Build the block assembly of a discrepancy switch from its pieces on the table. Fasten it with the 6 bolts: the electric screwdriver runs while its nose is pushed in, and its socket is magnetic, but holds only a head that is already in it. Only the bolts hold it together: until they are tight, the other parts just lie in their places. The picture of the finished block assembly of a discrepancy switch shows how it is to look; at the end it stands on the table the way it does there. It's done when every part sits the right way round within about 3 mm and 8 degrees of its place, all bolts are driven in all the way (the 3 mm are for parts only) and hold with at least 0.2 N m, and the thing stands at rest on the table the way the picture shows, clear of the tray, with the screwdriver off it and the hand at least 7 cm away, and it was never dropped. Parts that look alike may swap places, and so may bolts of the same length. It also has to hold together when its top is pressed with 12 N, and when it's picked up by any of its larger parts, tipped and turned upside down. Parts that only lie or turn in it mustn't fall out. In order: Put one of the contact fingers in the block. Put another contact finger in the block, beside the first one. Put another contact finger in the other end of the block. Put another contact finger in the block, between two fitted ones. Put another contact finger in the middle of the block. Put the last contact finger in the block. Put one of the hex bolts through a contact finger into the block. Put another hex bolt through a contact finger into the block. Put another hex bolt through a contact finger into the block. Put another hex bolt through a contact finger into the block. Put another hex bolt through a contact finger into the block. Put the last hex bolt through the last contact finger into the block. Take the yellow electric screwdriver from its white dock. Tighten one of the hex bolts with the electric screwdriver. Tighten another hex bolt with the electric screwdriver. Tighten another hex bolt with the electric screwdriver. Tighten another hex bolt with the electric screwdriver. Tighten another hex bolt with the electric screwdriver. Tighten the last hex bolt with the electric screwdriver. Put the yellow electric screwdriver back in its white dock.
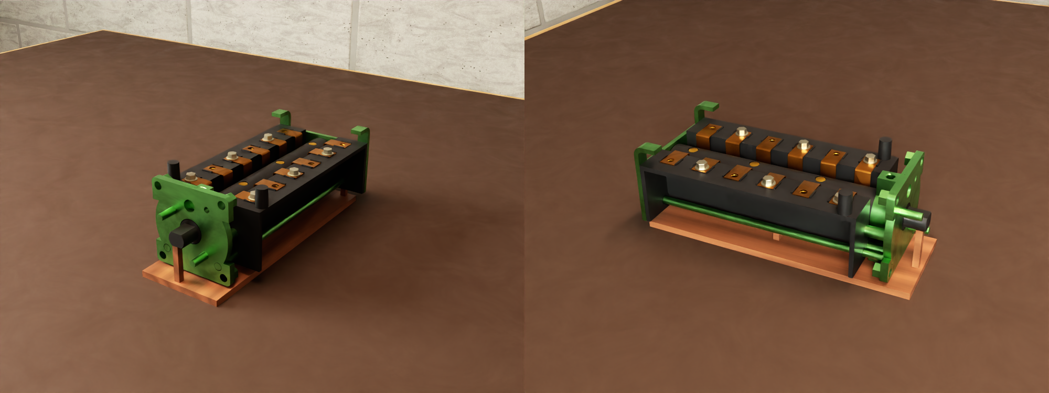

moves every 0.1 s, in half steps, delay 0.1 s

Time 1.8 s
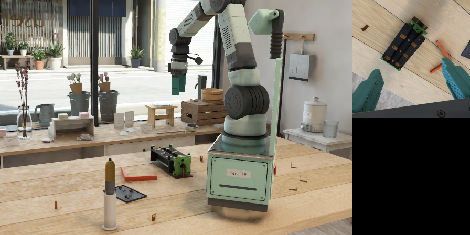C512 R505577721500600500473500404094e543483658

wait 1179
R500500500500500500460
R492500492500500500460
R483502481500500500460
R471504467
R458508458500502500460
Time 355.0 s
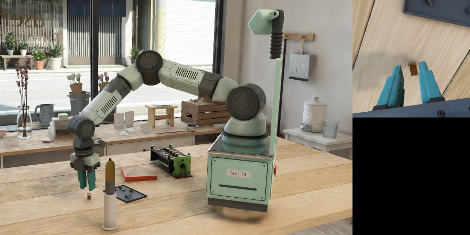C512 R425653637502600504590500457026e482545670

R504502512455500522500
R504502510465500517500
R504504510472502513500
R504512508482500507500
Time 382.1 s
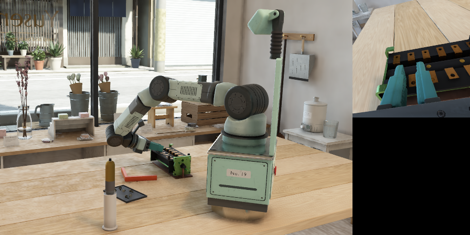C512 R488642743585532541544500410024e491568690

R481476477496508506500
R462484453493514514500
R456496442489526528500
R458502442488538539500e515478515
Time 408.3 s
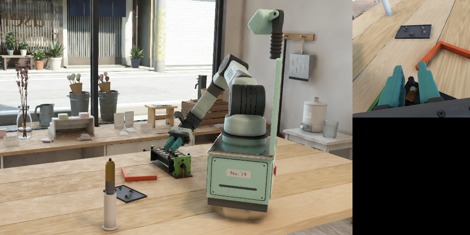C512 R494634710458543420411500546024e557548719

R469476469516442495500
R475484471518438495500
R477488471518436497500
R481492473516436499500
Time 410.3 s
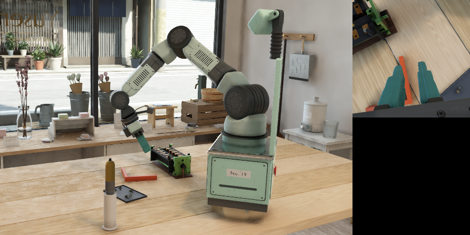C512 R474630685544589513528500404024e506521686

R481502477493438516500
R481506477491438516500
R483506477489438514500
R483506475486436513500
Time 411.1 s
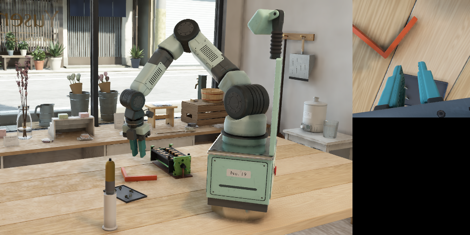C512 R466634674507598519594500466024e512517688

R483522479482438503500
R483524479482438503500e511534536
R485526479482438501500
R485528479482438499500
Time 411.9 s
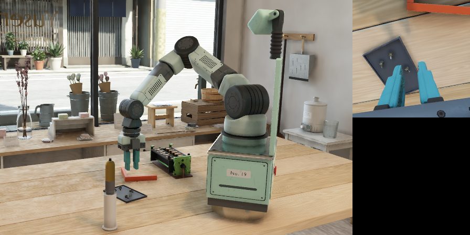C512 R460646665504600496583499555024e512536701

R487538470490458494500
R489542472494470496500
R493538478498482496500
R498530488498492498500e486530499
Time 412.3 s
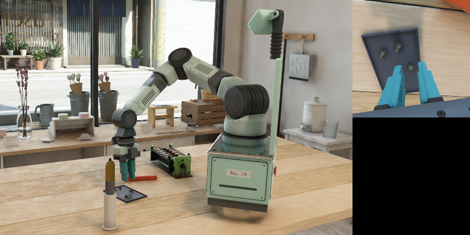C512 R458654659509599492568499573024e506546700

R500522496
R500512502
hold
R500500500
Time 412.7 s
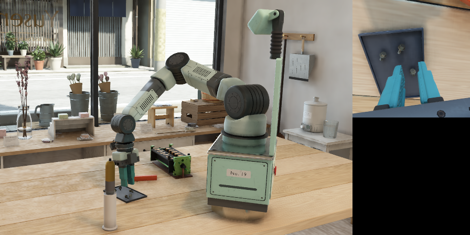C512 R458657659509599492567500574024e505549700

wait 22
R500500500500500500491
R500508500500494500500
R500516500500488500500
R500518500
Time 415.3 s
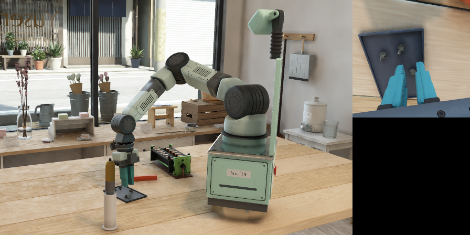C512 R458658659510599492565500576015e505550700

R498516500500496500500
R500512498
R500510498
R500508500
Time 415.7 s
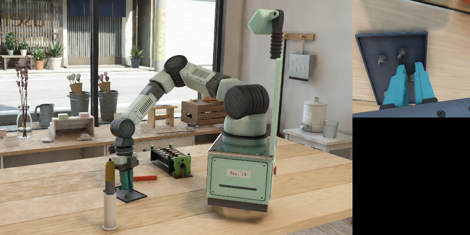C512 R458662659510599492563500578015e504552700

hold
R498502500
hold
R500500500
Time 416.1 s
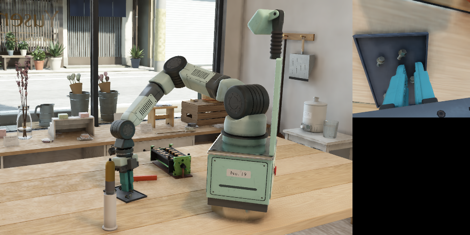C512 R458663659510599492563500578015e503552700

hold
hold
R500500500500500500497
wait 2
R500500500500500500497
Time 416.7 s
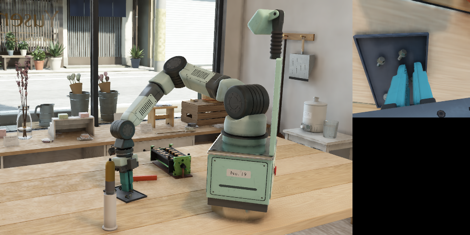C512 R458663659510599492563500578012e503552700

hold
R500500500500500500497
hold
hold
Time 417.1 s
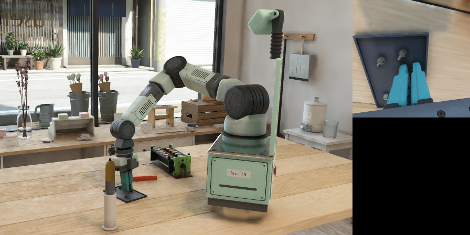C512 R458663659510599492563500578008e503552700

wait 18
R500498500
R500486500
R500472504
R505456516500506500500e524470511
R509444530500514500500
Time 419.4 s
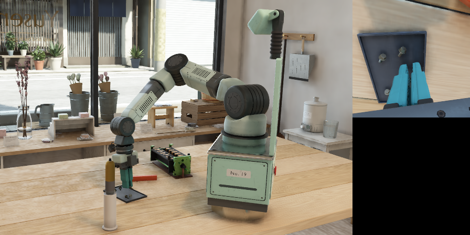C512 R458657660509599492564500577008e506548701

R514436541500530500500
R520430549500546500500
R522438547500554500500e561448518
R524448547500558498500
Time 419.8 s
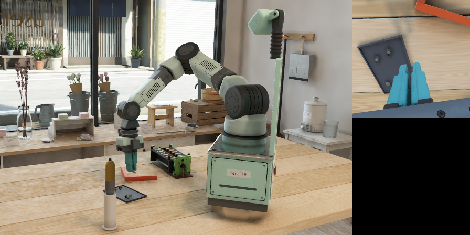C512 R462643670506599490584500554008e518536704

R526456551500562498500
R530462553502562500500
R534470555508562502500e550448494
R538478553516558501500
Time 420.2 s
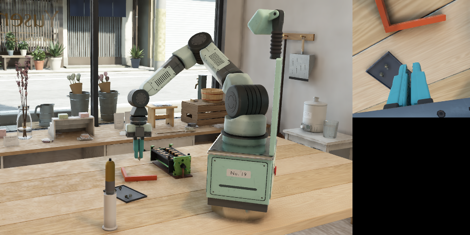C512 R468634681501600491599500510008e529526705

R540486550524554499500
R538492549530552495500
R536494545534552491500e472456453
R536494543536550489500
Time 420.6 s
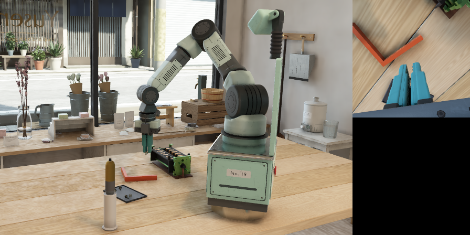C512 R476632692504599511595499470008e528514696

R538496541533548485500
R540496540533550483500
R540496538531550479500
R541496536529550475500e460520492
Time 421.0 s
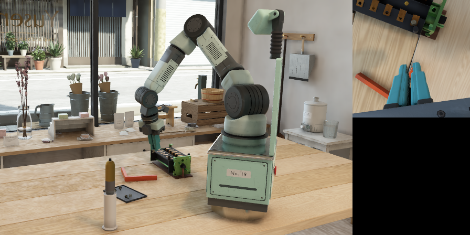C512 R485631701524593529578500437008e520512689

R541496534525550473500
R541496534525550471500
R539496532521550469500
R541498530519550467500
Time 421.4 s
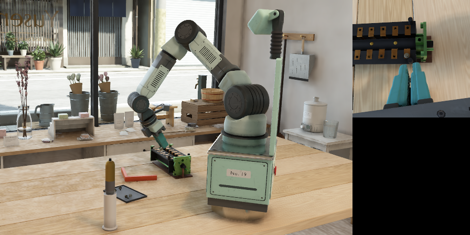C512 R494630708554579530549500413008e512519690

R543500528515550465500
R543500528511548464500e477566527
R547502528508546462500
R549506528506542462500
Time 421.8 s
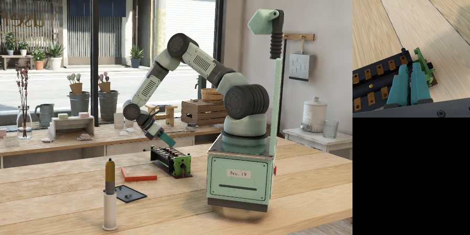C512 R503630714580559512515500401008e506533695

R551510530503534466500
R553514530501526472500
R547520524501516482500
R533524517500508492500
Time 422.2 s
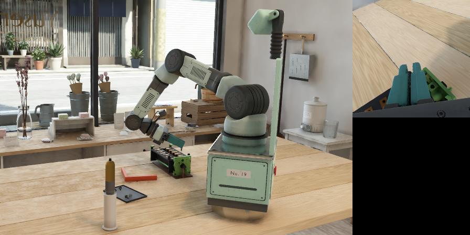C512 R514633720591541495494500400008e506546700

R516524509
R506522504
R500514500
hold
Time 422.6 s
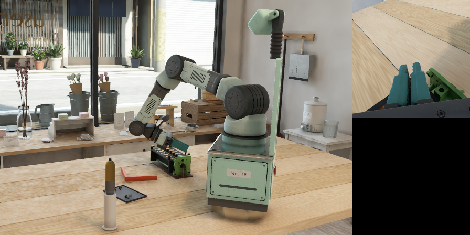C512 R516638721592540493493500400008e506550701

hold
hold
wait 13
R498504500
R498508500
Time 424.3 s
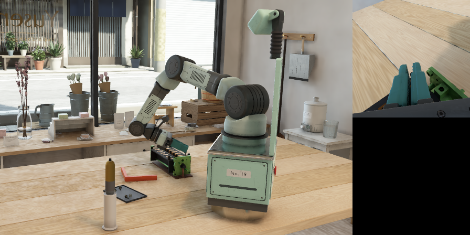C512 R516638721591540493493500400008e506550701

R498508500
R498506500
R500506500
R500506500
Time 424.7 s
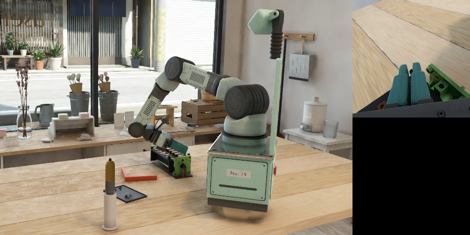C512 R516639721592540493493500400008e505551701

R500506500
R500508500
R500508500
R500506500
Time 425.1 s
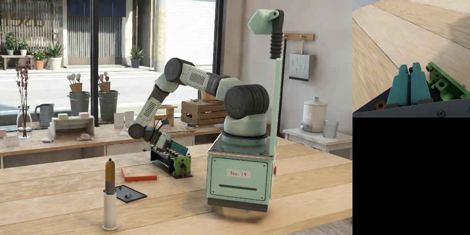C512 R516641721592540493493500400008e505553701

R500504500
R500504500
hold
R500500500
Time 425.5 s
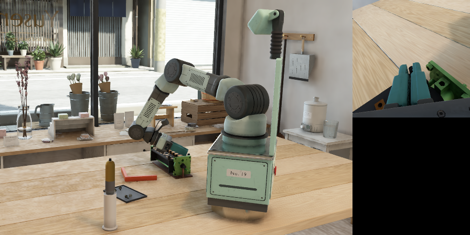C512 R516641721592540493493500400008e505553701

hold
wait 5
R498500500
hold
R498502500
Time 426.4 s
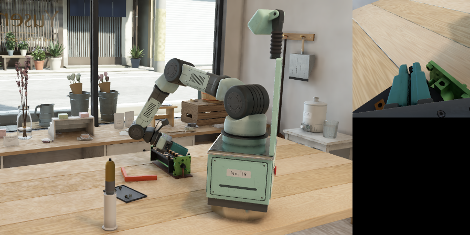C512 R516641721592540493493500400008e505553701

R498502498
R500502498
R502502500
R502502502
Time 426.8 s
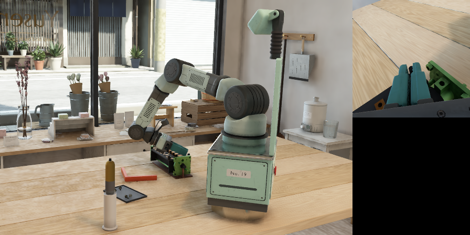C512 R516641721592539494493500400008e505553701

hold
hold
R500502502
hold
hold
R500502500
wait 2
R500502500500500502505
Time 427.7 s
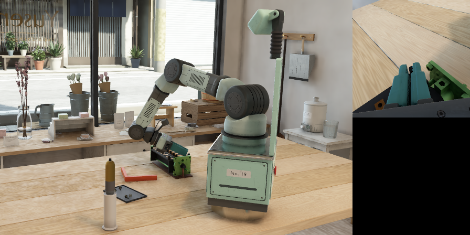C512 R516641721592539493493500400008e505553701

hold
hold
hold
hold
hold
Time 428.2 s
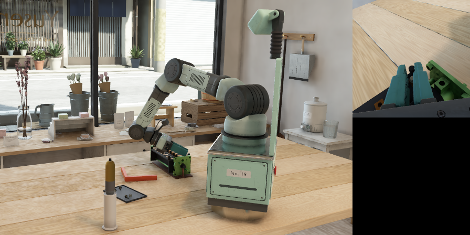C512 R516642721591540493493500400013e505553701

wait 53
R498498500500500500511
R494488500
R486476499
R467472487500496504500
R447476476500488512500
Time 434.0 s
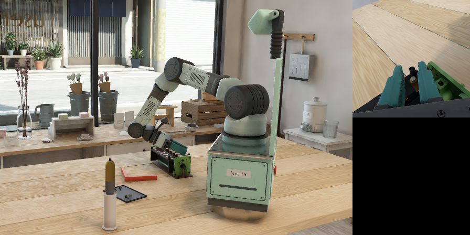C512 R514638721591541494493500400024e504550700

R439484464499476526500
R436490458498464538500
R438492458496454542500e511414470
R444494462492450540500
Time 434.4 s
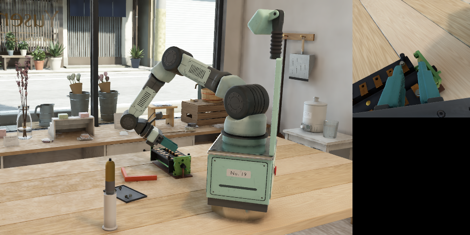C512 R500635713580559511514499401024e503534693

R452498462488450539500
R454500460486450539500
R456502460481450535500
R456502460477450533500
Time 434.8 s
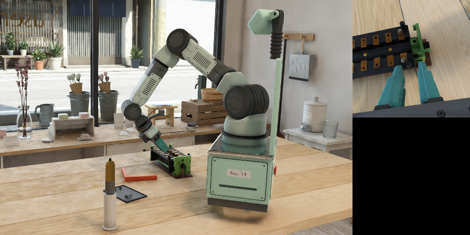C512 R490635705551580530551500414024e509520688

R456504460473450529500
R454504458471448527500e543474512
R456504456471450525500
R458504452467450523500
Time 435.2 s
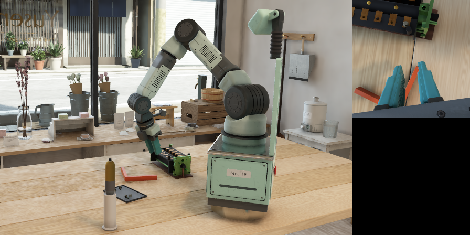C512 R480636696521594526580499439024e517514689

R458504452465448519500
R458504450463448515500e540528546
R460506446464448511500
R462506443466446507500
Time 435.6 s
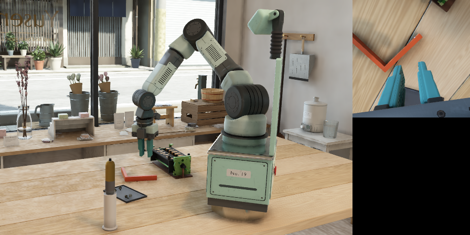C512 R471636684502600505597499475024e524519698

R463508437474442503500
R465510431482438501500
R465516425490436498500e454550502
R467522425498436500500
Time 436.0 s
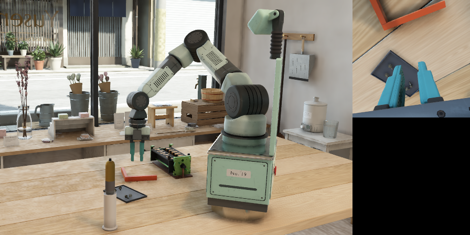C512 R463638670502599489598500519024e519530702

R471532425500438500500
R473540429500442500500
R477548431500450500500e437550474
R484548439500464500500
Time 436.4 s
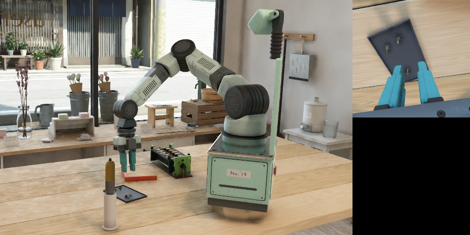C512 R457646654508599490580500560024e505540697

R490544450500480500500
R494538462500490502500
R497532478
R500526490
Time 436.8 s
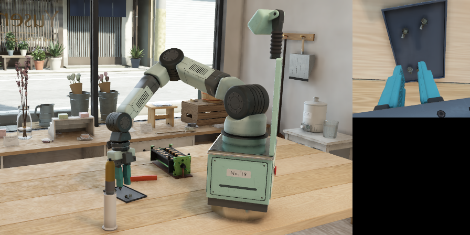C512 R455655644509599492570500571024e497546692

R500514498500500500500
hold
R500500500
hold
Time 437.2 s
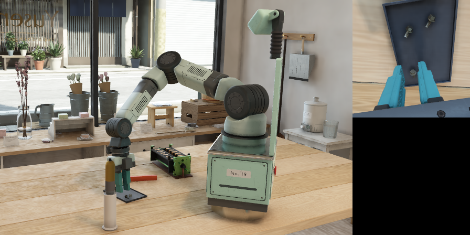C512 R455658644509599492571500571024e496547692

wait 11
R500500500500500500491
R500506500
R498514502500498500500
R498516502
R500514500
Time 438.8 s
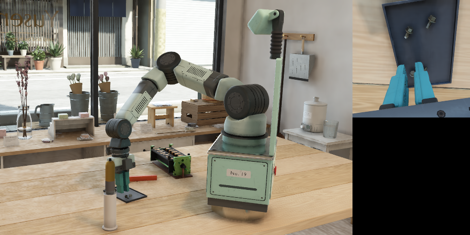C512 R455659644509599492570500572015e496549692

R500512500
R500510500
R500508500
Re502510504
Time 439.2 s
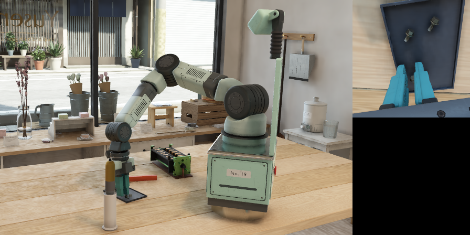C512 R455662644509599492570500571015e495550691

R500502500
hold
hold
hold
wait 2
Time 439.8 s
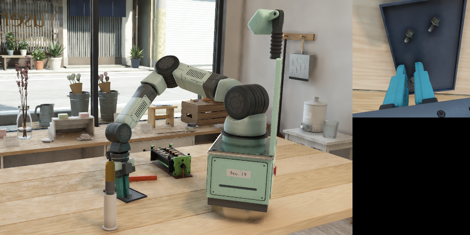C512 R455662644509599492570500571015e495551692

hold
hold
R502502500
hold
R500500500
hold
R500500500500500500497
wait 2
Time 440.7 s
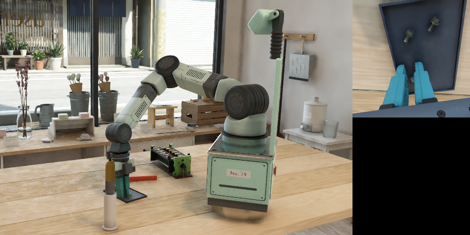C512 R455663644509599492570500571012e495551692

R500500500500500500497
hold
R500500500500500500497
hold
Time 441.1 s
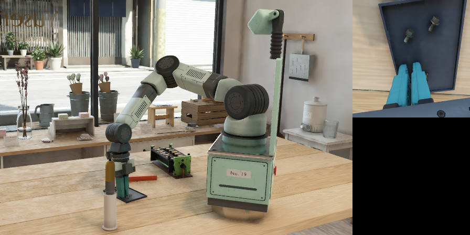C512 R455663644509599492570500571008e495552692

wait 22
R500496500
R500484500
R498470506
R499458524500504500500
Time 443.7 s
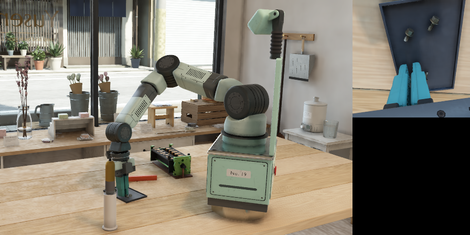C512 R455660644509599492570500571008e496549692

R498450546500510500500
R501444564500524500500
R505442578500538500500
R511450588500550500500e568464537
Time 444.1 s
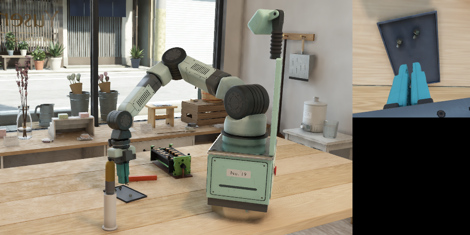C512 R455649655507599491579500562008e506540698

R516458597500560500500
R522474599508562502500
R528484595520558503500
R530486589532554505500e517438475
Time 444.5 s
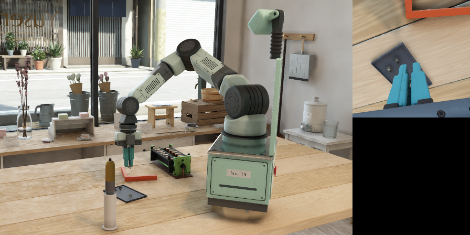C512 R459641676502600493597499523008e518530702

R529488575540548504500
R531488569546544500500
R531488565548542494500e462466447
R532488561548544490500
